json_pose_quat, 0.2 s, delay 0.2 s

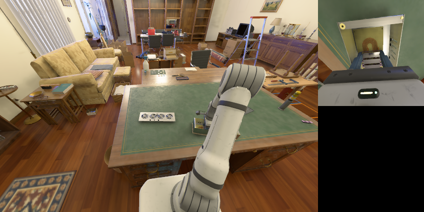R 465 -278 32, 1 0 -100, 95 -32 1, 52. Base. Camera 7 140 709, 74 -9 -66, -12 -99 0
{"arm": {"position": [0.465, -0.278, 0.032], "rotation": [0.003, 0.814, 0.581, 0.002], "gripper": 0.052}, "base": [0.000, 0.000, 0.000]}

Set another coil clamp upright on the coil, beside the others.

{"arm": {"position": [0.464, -0.276, 0.030], "rotation": [0.002, 0.813, 0.582, 0.001], "gripper": 0.042}}
